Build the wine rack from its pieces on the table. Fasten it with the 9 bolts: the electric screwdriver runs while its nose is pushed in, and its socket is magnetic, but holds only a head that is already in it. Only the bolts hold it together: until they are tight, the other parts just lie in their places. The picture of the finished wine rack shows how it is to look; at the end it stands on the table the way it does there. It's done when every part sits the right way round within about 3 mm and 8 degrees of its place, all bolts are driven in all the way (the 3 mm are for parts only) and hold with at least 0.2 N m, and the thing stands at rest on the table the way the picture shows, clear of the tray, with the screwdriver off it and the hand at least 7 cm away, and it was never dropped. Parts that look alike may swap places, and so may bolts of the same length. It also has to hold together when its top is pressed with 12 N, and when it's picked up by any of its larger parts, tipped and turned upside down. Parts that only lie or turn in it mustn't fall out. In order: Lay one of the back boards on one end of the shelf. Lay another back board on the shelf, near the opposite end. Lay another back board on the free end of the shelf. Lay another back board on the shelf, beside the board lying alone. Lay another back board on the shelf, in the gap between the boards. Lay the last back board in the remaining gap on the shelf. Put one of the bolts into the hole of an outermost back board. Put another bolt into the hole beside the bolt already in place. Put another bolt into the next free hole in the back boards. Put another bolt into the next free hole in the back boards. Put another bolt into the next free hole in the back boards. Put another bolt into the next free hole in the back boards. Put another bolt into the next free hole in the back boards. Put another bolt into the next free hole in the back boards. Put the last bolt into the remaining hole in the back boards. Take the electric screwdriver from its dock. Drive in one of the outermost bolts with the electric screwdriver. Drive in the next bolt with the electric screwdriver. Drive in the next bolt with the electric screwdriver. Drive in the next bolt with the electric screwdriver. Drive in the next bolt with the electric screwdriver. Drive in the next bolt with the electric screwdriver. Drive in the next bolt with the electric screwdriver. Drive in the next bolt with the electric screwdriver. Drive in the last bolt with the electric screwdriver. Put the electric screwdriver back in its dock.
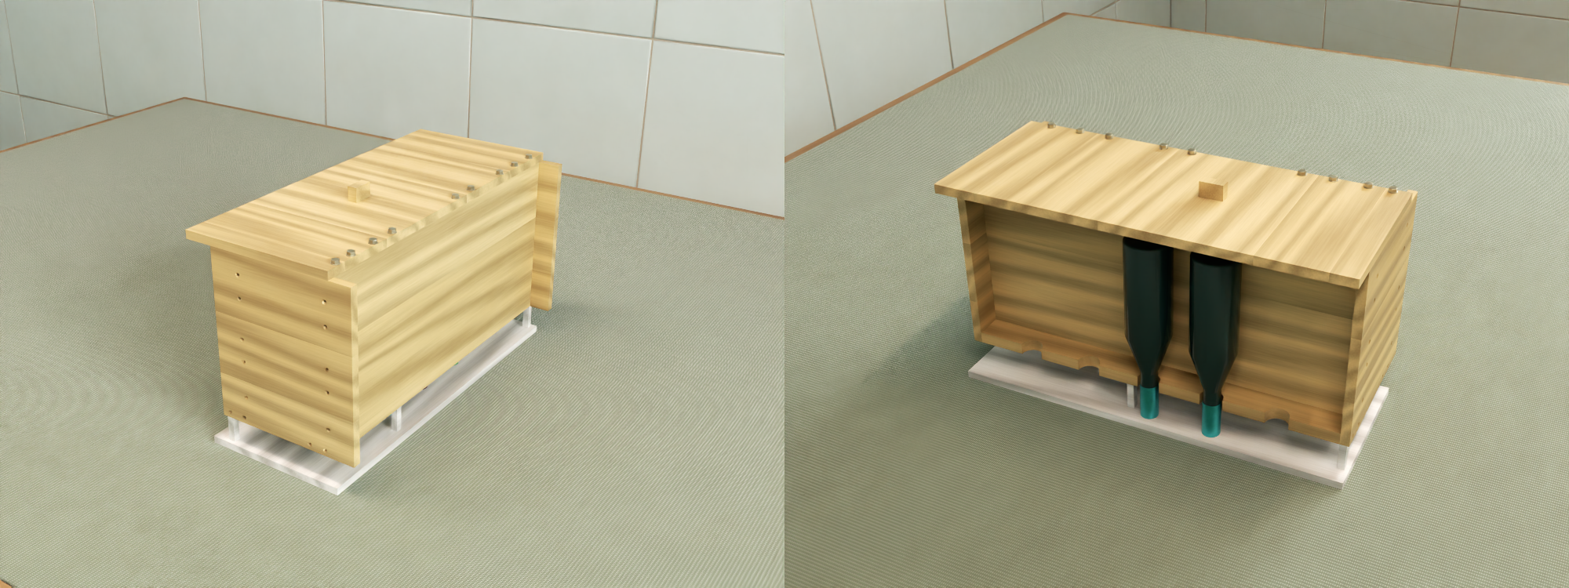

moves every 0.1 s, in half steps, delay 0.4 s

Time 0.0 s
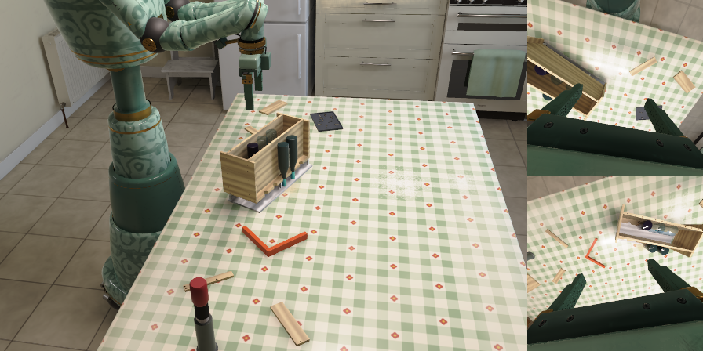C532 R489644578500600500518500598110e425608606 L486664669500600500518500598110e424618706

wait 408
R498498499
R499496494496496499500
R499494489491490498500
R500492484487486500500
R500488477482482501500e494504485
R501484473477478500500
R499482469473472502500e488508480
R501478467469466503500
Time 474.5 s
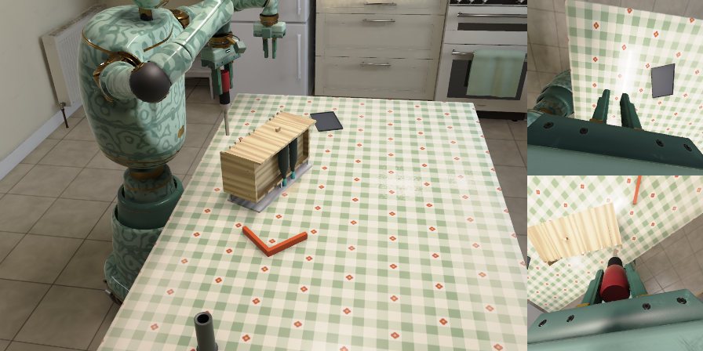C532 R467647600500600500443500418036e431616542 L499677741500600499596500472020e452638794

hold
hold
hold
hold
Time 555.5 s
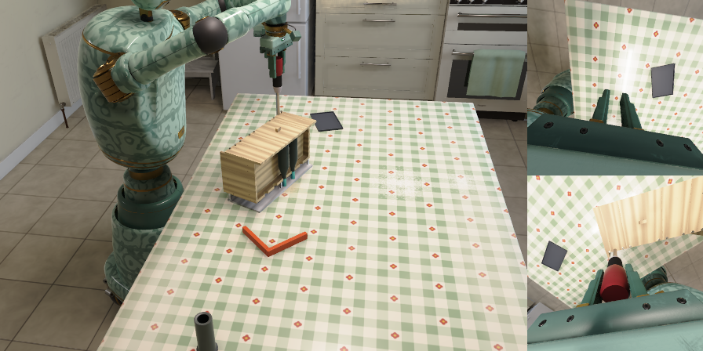C532 R505657651500600501442501418036e462605593 L499677741500600499596500472020e452639794

hold
hold
R498506499
hold
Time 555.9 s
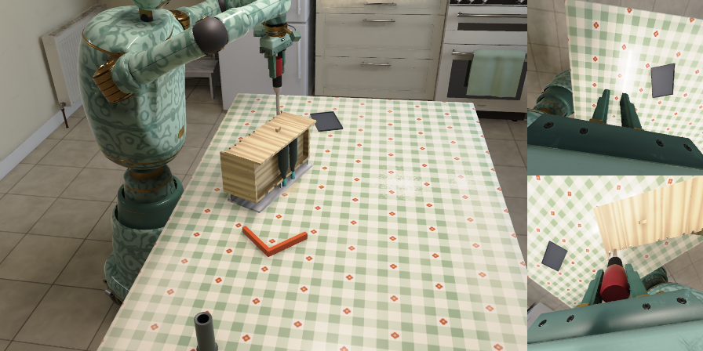C532 R505658651500600501442501418036e462605592 L499676741500600499596500471020e452639794

hold
R500506500
hold
hold
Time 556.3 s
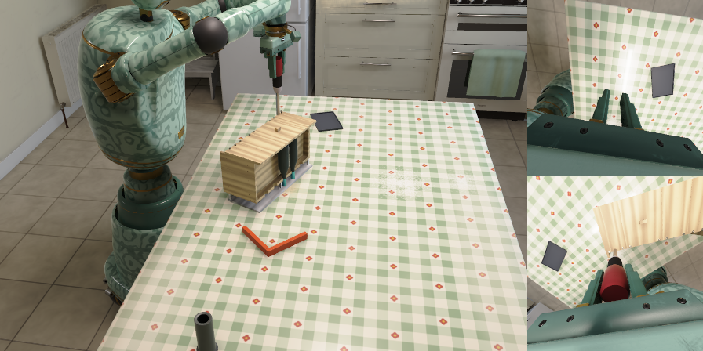C532 R505658651500600501442501418036e462605592 L499676741500600499596500471020e452639794

R498506499
hold
hold
R500506500
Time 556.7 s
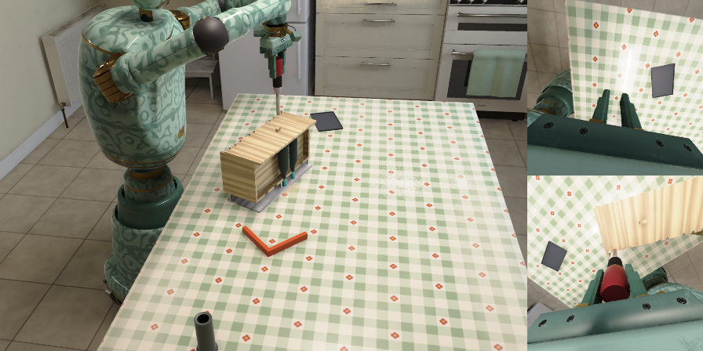C532 R505658651500600501442500418036e462605593 L499677741500600499596500472020e452639794

hold
hold
R498508499
hold
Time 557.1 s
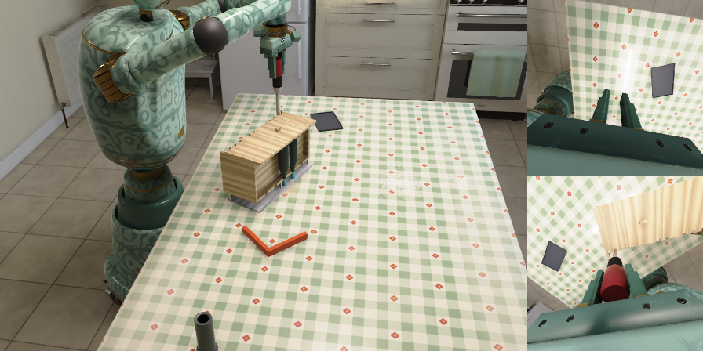C532 R505658651500600501442501418036e462605592 L499676741500600499596500471020e452639794

hold
R500504500
R500506500
hold
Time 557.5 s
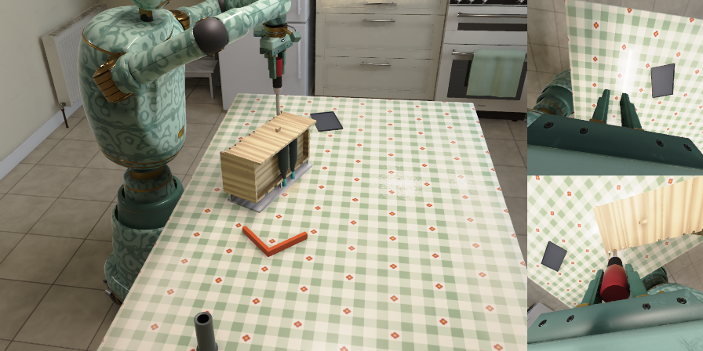C532 R505658651500600501443501418036e462606592 L499676741500600499596500472020e452639794

hold
hold
hold
hold
hold
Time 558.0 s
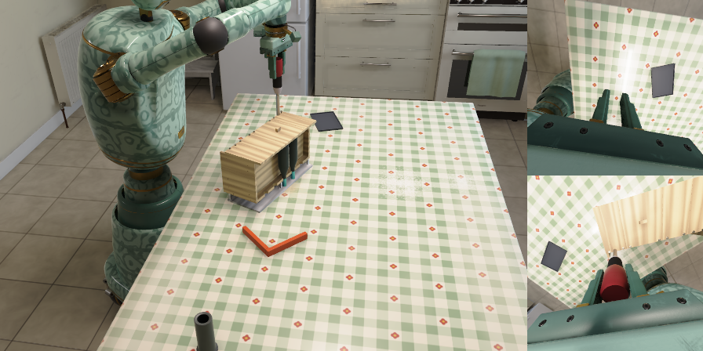C532 R505658651500600501442500418036e462606593 L499676741500600499596500471020e452639794

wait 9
Re496490502
hold
hold
hold
hold
hold
hold
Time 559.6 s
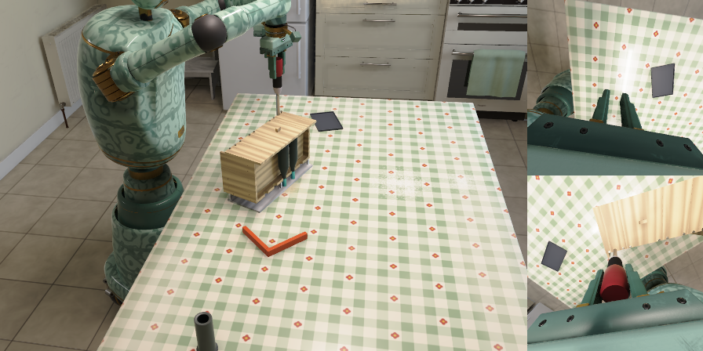C532 R505658651500600501442501418036e461604593 L499676741500600499596500472020e452639794

hold
R498498499
R498486499
R502478504
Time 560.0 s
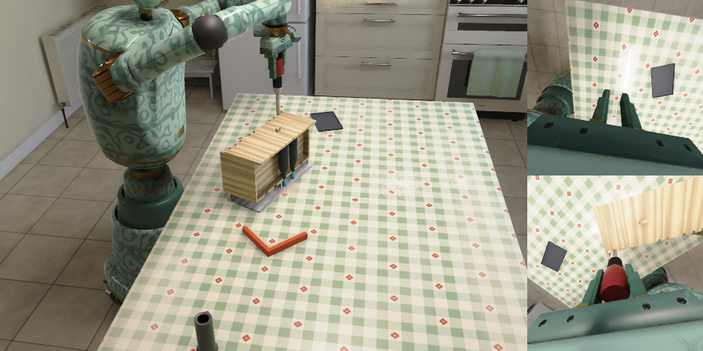C532 R505658651500600501442500418036e461604593 L499676741500600499596500471020e452639794

R507474511
R508482516
R509494517
R508500512
R503504505
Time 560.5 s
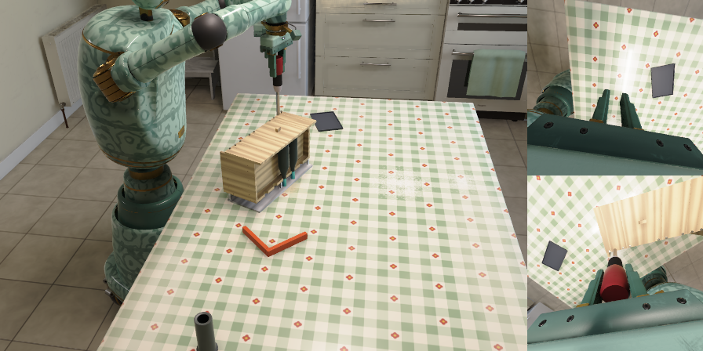C532 R505655652499600501442500418036e461602595 L499677741500600500596500472020e452639794

R499506502
R497506500
R498504499
R498504499
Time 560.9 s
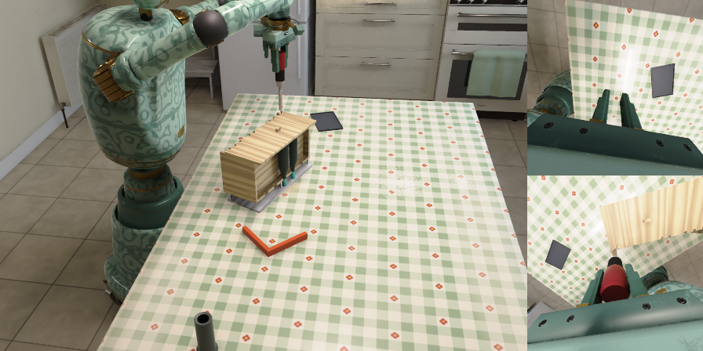C532 R507654655499600501442500418036e461603599 L499677741500600499596500472020e452639794

R498506499
R498508499
R498510499
R498510499
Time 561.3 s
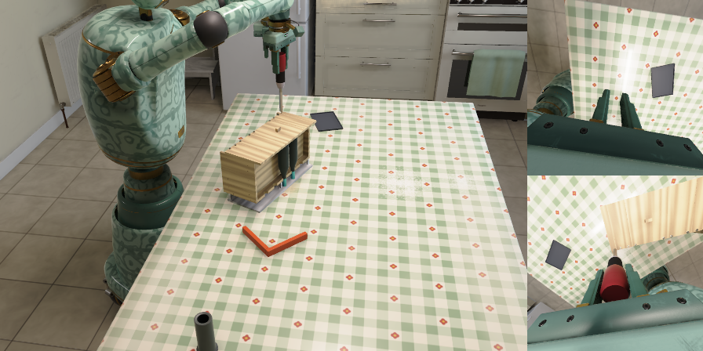C532 R507656655500600501442501418036e461603598 L499676741500600499596500471020e452639794

hold
R500506500
hold
hold
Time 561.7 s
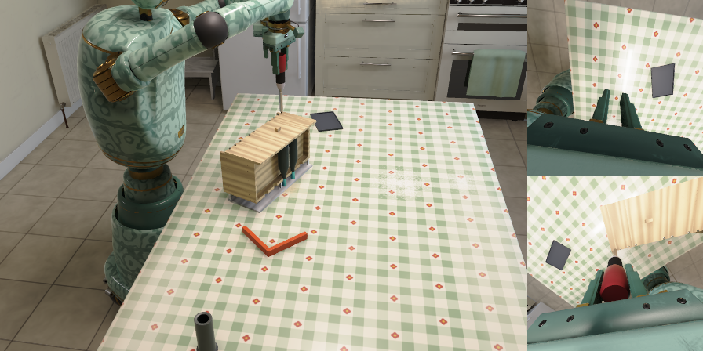C532 R507657655500600501443501418036e462604598 L499677741500600499596500472020e452639794

hold
hold
hold
hold
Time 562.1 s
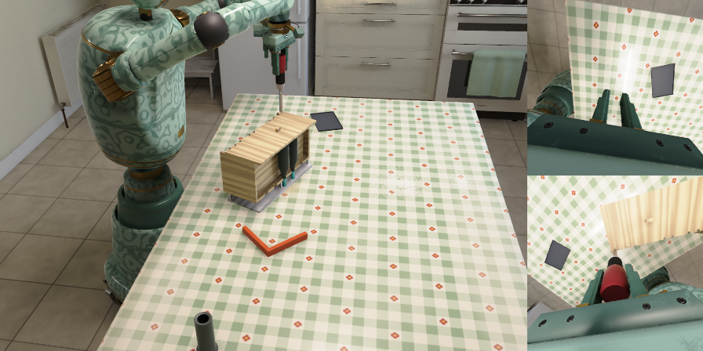C532 R507657655500600501442500418036e462604598 L499677741500600499596500471020e452639794

hold
hold
hold
hold
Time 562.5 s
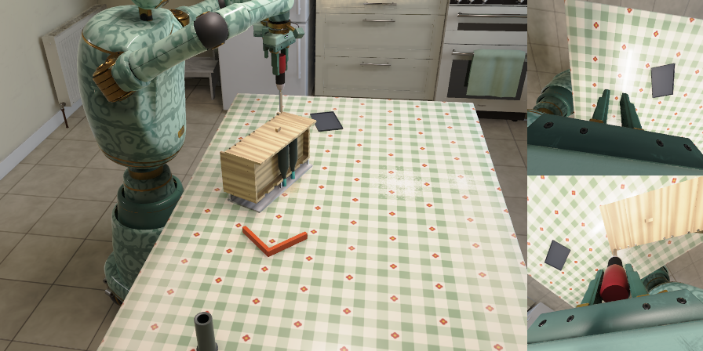C532 R507657655500600501442500418036e462604598 L499677741500600499596500471020e452639794

R498506499
hold
hold
R501506498
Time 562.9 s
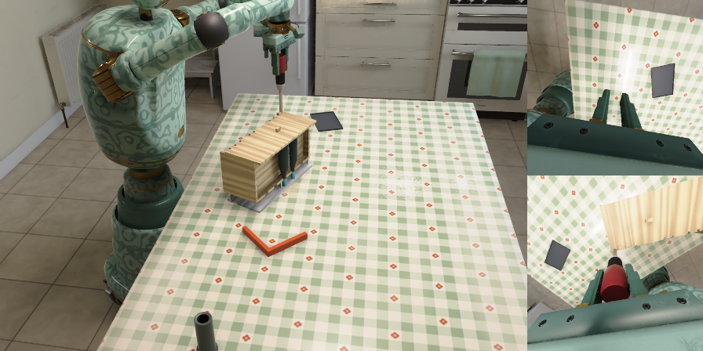C532 R507657655500600501443500418036e462604598 L499677741500600499596500471020e452639794

R500506500
hold
R499506502
hold
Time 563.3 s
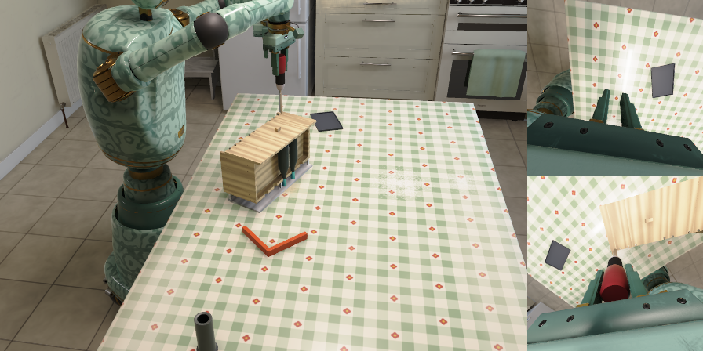C532 R507657655500600501442501418036e462604598 L499677741500600499596500472020e452639794

R497506500
hold
R498504499
R500506497
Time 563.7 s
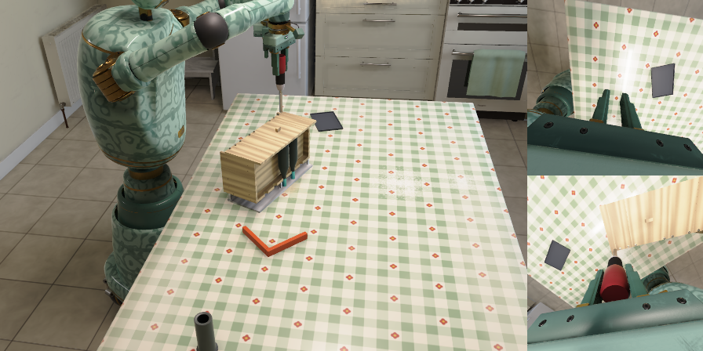C532 R507657655500600501442500418036e462604598 L499676741500600499596500471020e452639794

hold
hold
hold
R500506500
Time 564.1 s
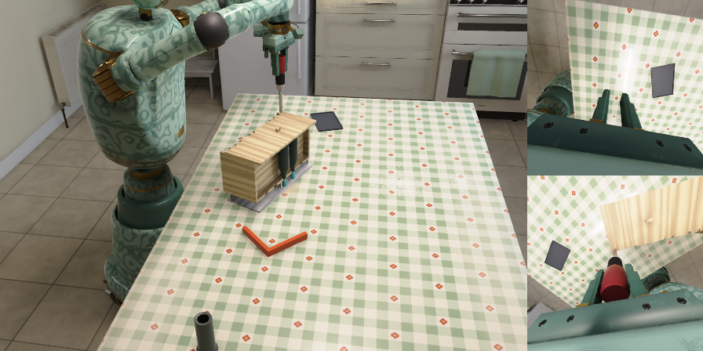C532 R507657655500600501442501418036e462604598 L499677741500600499596500471020e452639794

hold
hold
hold
R498506499
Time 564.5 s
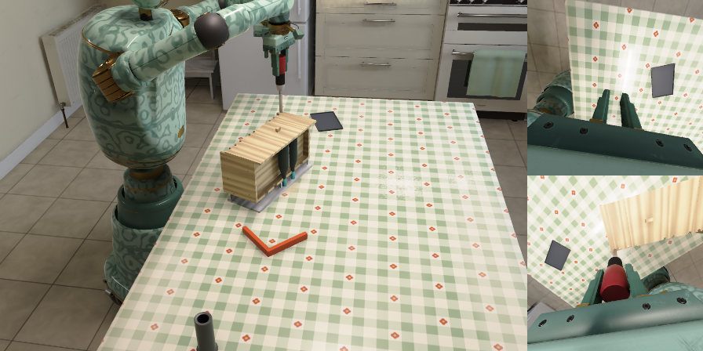C532 R507657655500600501442501418036e462604598 L499677741500600499596500472020e452639794

hold
hold
R500506500
hold
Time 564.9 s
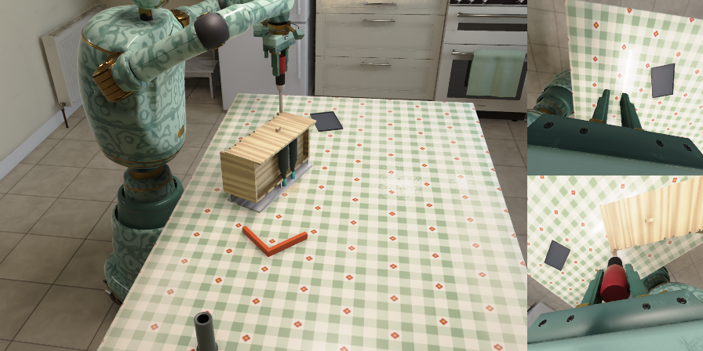C532 R507657655500600501442501418036e462604598 L499676741500600499596500471020e452639794

hold
R498506499
hold
hold
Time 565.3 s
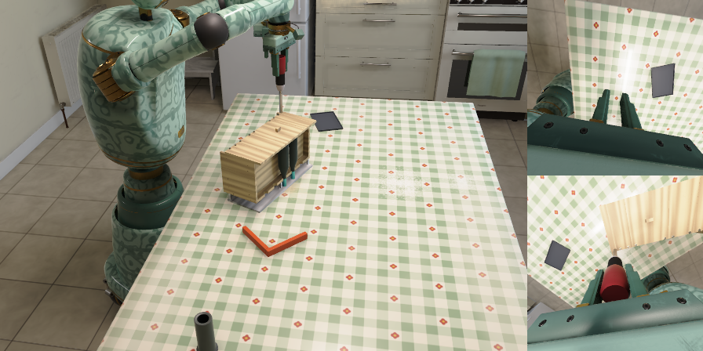C532 R507658655500600501442501418036e462604598 L499676741500600499596500471020e452639794

R500506500
hold
hold
R498506499
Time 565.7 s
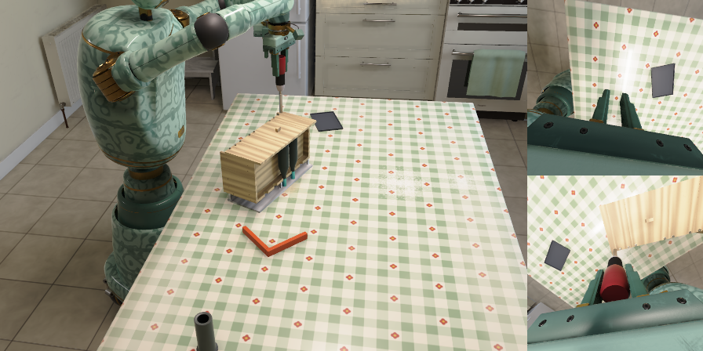C532 R507658655500600501442501418036e462604597 L499676741500600499596500471020e452639794

hold
hold
R500506500
hold
